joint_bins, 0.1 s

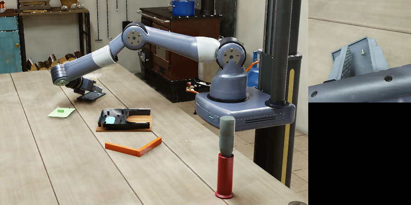R joints 24 84 28 -51 106 -53, 495 -376 33, -75 -48 -46, -54 84 0, 30. Torso joints 430. Base. Camera 966 1583 604, -34 -89 -30, -94 35 -1

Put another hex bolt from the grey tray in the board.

128 127 132 128 125 129 26 128 128 128 128
